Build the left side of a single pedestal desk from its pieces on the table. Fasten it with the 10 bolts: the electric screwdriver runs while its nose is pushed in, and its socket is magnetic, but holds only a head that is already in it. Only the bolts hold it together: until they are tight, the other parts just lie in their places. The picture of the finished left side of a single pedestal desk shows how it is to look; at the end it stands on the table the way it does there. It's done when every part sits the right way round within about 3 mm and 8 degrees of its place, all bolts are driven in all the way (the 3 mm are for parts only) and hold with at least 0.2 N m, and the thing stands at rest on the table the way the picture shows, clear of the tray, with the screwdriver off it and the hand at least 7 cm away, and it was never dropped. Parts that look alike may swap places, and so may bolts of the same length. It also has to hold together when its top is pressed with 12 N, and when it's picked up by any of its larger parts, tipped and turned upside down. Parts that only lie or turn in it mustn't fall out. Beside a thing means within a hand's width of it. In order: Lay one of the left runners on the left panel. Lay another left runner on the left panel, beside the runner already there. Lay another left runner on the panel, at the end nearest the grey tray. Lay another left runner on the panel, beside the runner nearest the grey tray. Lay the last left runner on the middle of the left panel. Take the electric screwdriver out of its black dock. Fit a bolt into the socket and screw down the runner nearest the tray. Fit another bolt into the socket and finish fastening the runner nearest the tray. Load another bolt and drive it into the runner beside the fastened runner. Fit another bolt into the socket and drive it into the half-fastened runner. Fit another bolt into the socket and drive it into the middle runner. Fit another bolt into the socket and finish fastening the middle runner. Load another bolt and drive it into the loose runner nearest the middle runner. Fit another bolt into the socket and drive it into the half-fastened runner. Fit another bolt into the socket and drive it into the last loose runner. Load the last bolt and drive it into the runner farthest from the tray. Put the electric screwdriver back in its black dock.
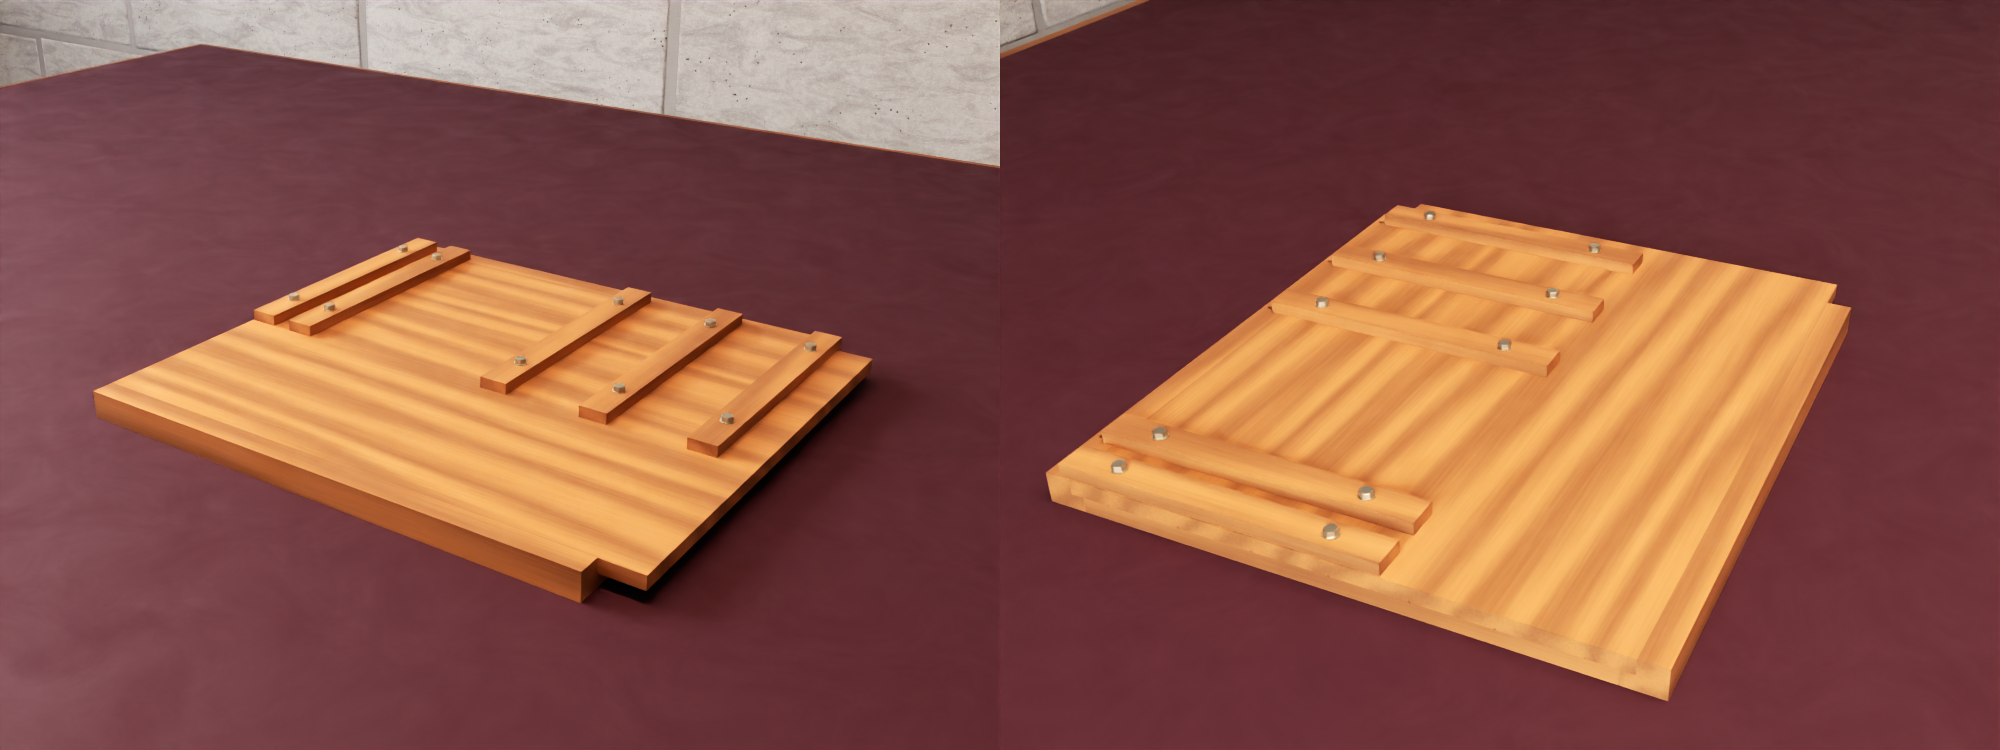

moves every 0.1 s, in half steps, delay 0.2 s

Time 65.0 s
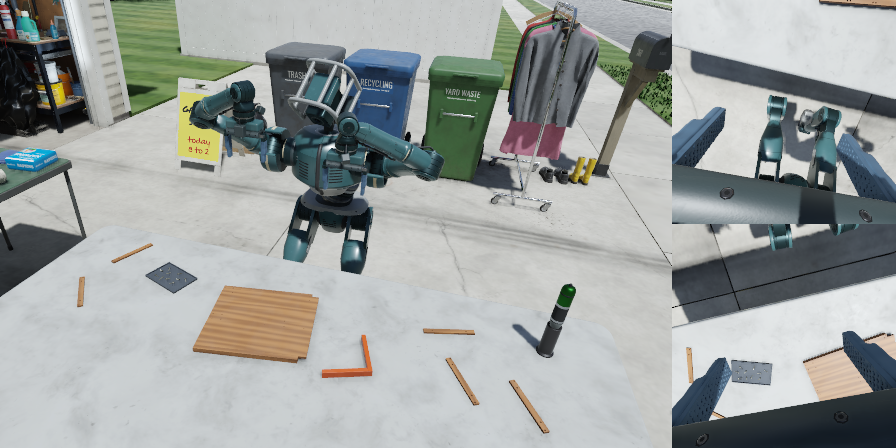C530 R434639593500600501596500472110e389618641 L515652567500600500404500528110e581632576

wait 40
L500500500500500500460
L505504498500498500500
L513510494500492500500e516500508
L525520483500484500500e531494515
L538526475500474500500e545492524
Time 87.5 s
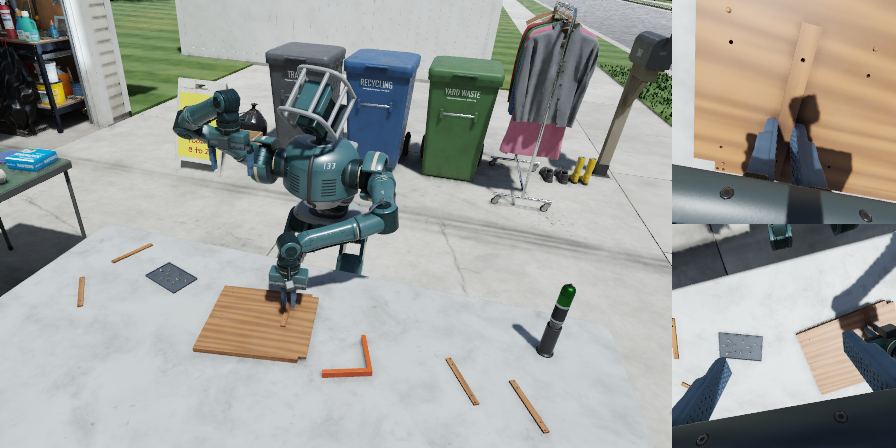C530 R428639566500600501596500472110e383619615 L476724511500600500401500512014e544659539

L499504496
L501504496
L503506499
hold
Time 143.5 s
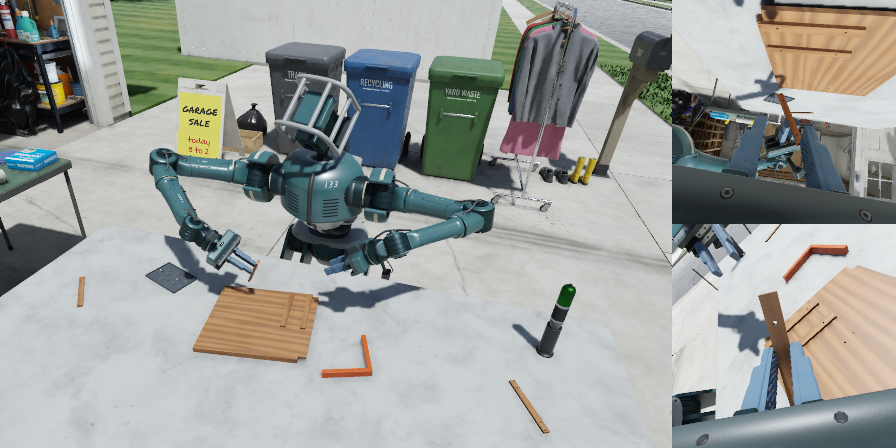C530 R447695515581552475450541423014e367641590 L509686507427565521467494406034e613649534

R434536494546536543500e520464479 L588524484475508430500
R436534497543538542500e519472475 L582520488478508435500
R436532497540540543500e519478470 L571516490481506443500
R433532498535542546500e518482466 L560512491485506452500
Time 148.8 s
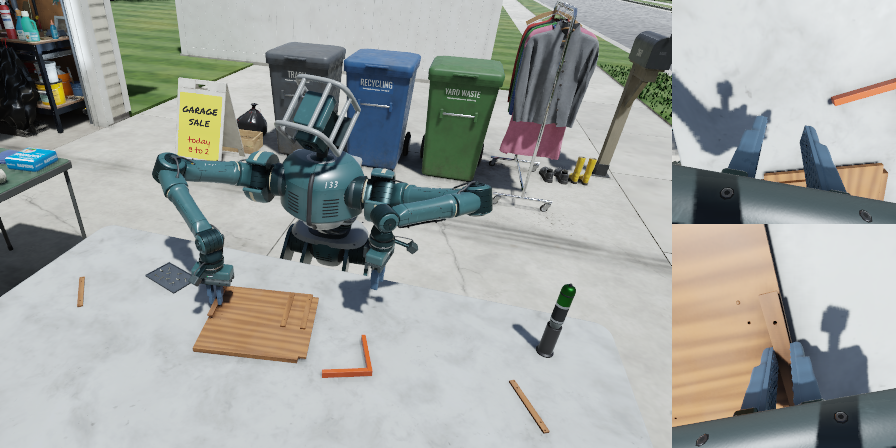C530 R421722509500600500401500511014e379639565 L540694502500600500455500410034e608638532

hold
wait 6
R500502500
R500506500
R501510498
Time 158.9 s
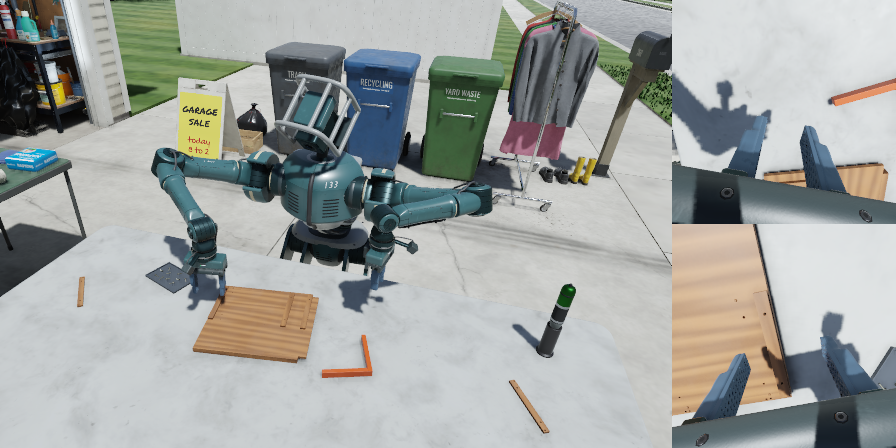C530 R414712509500600499400500506070e376637571 L540694502500600500455500410034e608638532

R402500496502480501500
R400498495500480500500e481512530
R399500497499480502500
R397500499499478502500 L500500500
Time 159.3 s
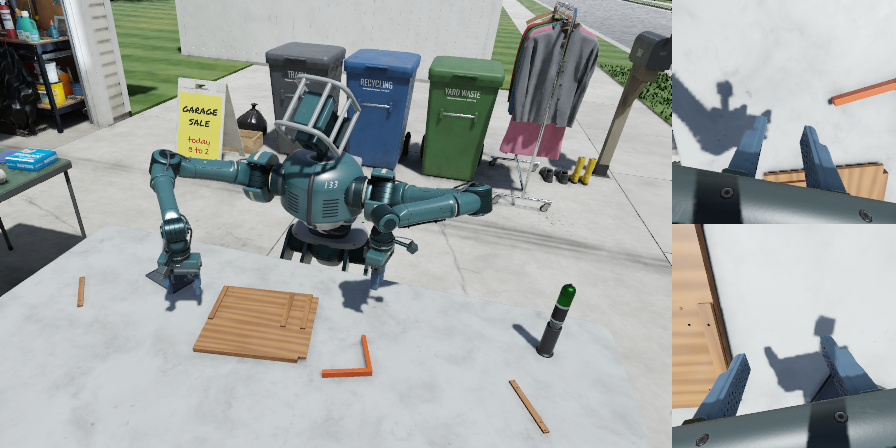C530 R394712508500600500400500492070e372640578 L540694502500600500455500410034e608638532

R400504502500478500500
R402506502500480500500
R403506500499480502500
R403506500499480502500
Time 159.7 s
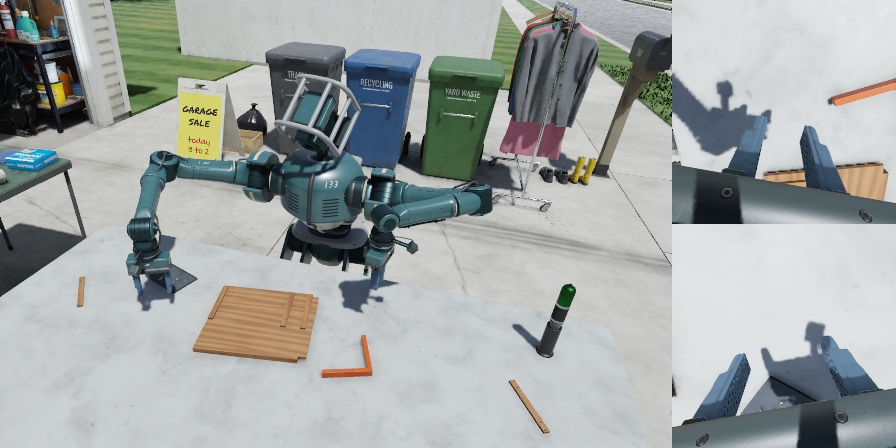C530 R372712508500600500403500477070e369644582 L540694502500600500455500410034e608638532

R414502498500482500500
R431500498500486500500
R454498497499490502500e506500489
R470498500499494502500
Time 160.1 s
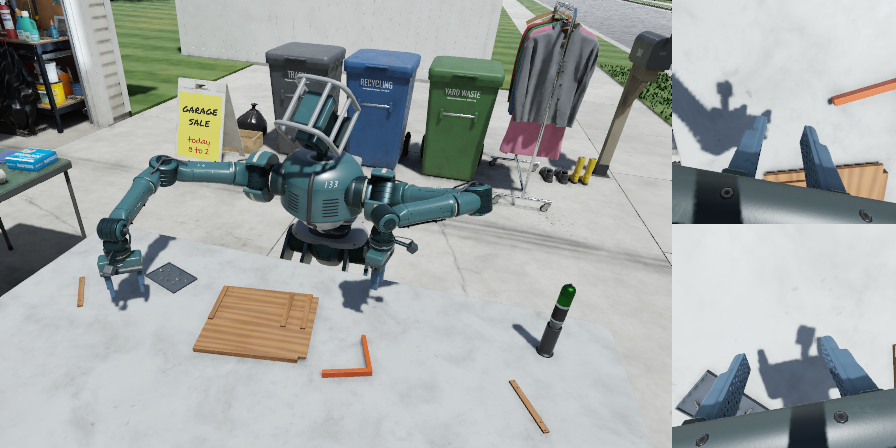C530 R354713508500600500407500464070e369647580 L540694502500600500455500410034e608638532

R485498499499496502500
R496500501500498500500
hold
hold
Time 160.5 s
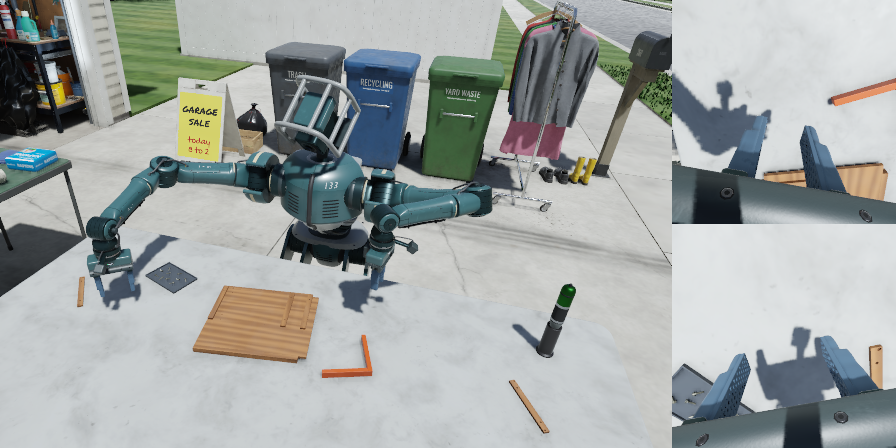C530 R350713508500600500408500461070e369647580 L540694502500600500455500410034e608638532

R500500500
B500499500
B500495500
B500489500
B500482500
B500476500
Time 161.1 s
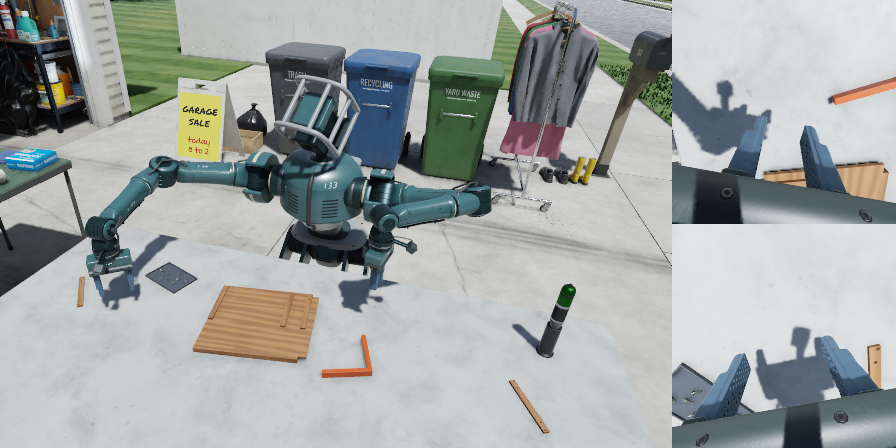C530 R348713509500600500408500461070e367647580 L538694503500600500455500410034e606638532

B499472500
B499468500
B500466500
B500465500
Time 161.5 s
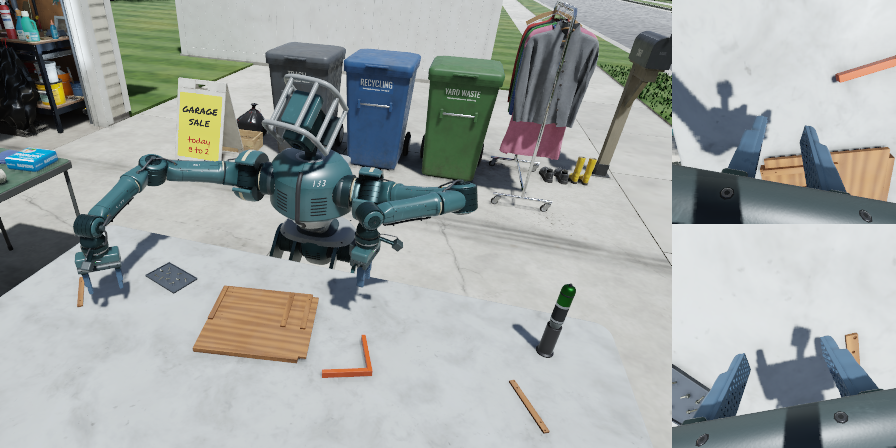C530 R337713512500600500408500461070e356647584 L527694506500600500455500410034e595638536

B500465500
B499467500
B499470500
B500474500
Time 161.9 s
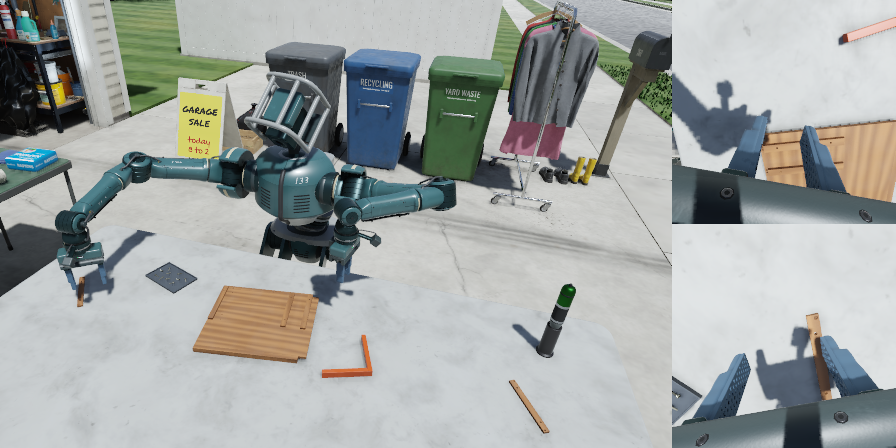C530 R322713516500600500408500461070e342647588 L513694511500600500455500410034e581638540

B500479500
B500485500
B500492500
hold
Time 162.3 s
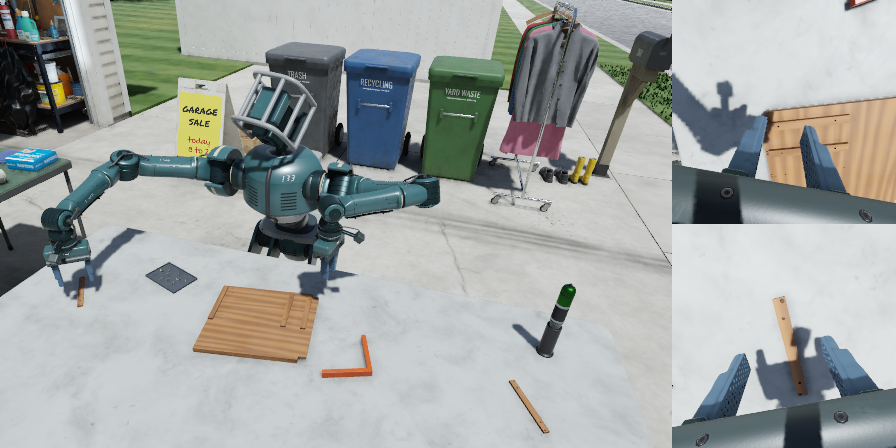C530 R313713519500600500408500461070e333647590 L503694513500600500455500410034e572638543

hold
hold
hold
hold
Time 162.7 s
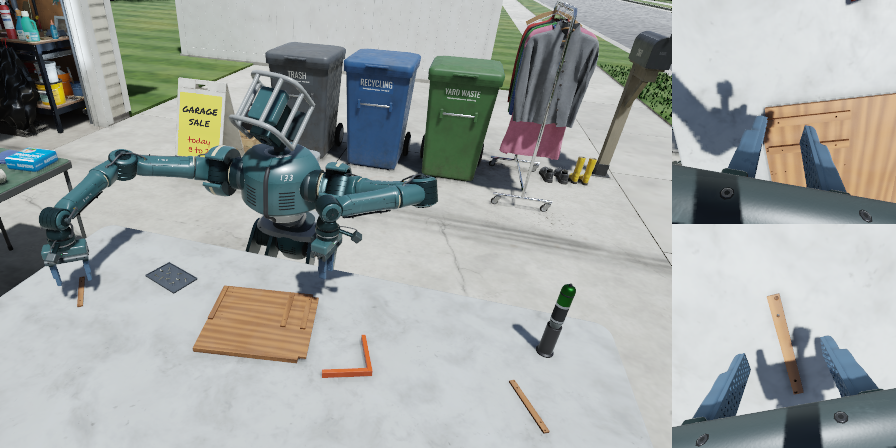C530 R313713519500600500408500461070e332647590 L503694513500600500455500410034e571638543

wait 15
R501502498500500500462
R503508497
R507516492
R509528486
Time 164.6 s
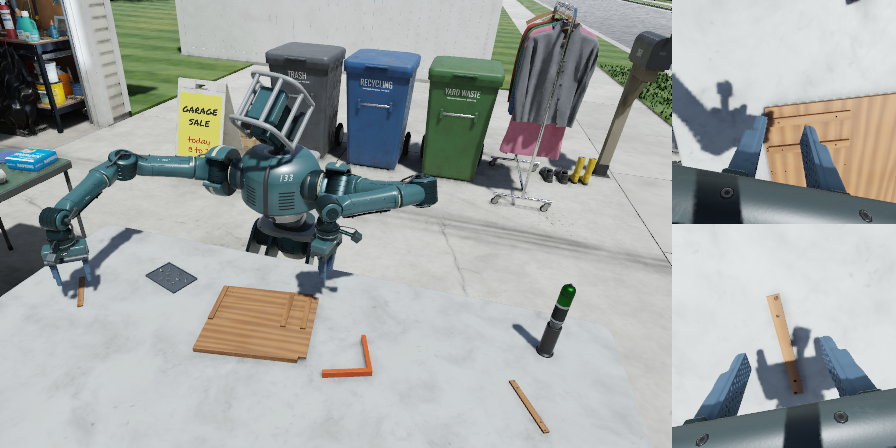C530 R313713519500600500408500461059e332647590 L503694513500600500455500410034e571638543

R509538480500498500500
R508544482
R507544486
R503536491
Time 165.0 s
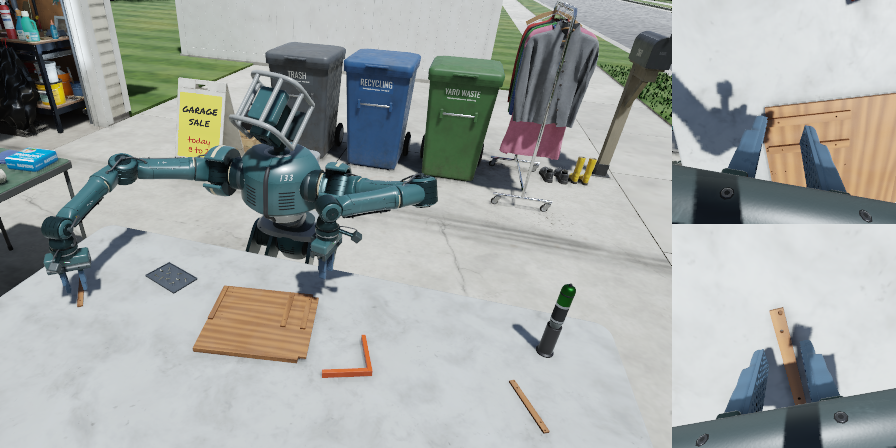C530 R315721515500600500408500460032e334651586 L503694513500600500455500410034e571638543

R502528494
R500518500
R499510502
hold
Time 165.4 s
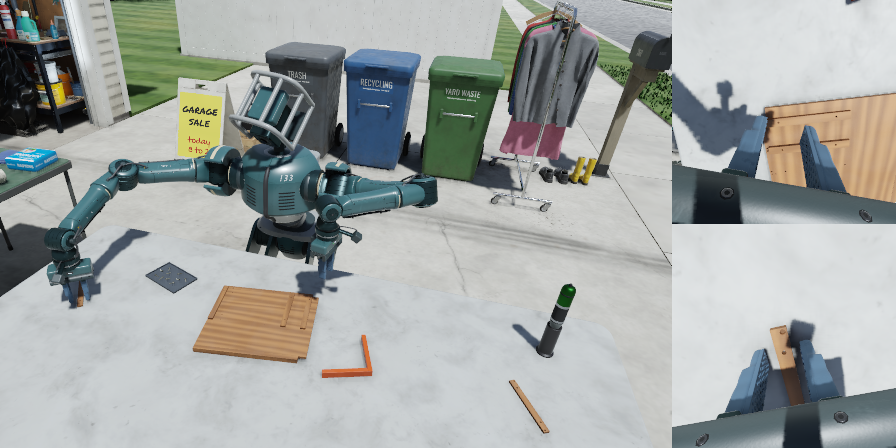C530 R316727514500600500408500460032e335653584 L503694513500600500455500410034e571638543

hold
R500500500500500500468
hold
hold
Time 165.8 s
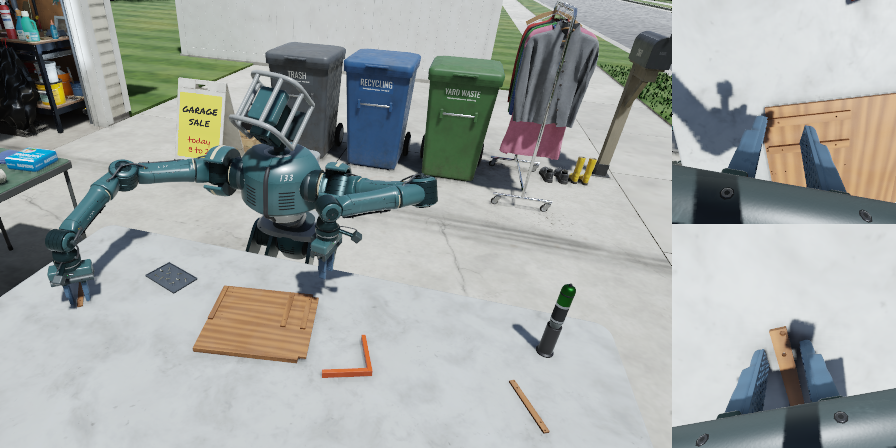C530 R316728514500600500408500460029e334654584 L503694513500600500455500410034e571638543

hold
hold
hold
hold
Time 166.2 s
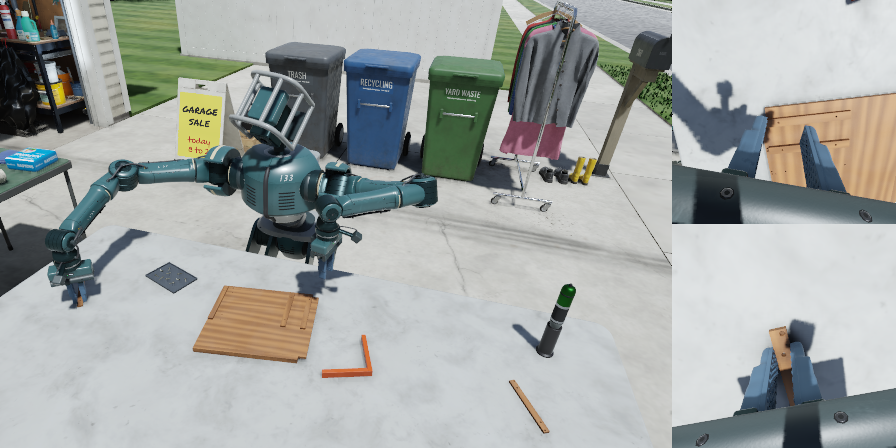C530 R316728514500600500408500460014e334654584 L503694513500600500455500410034e571638543

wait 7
L498500499499500502506
R500494500 L494500500502500505500
R500488500 L484498503504498512500
R502476501 L468496506508496526500
R506464500499498497500 L452494509512496538500
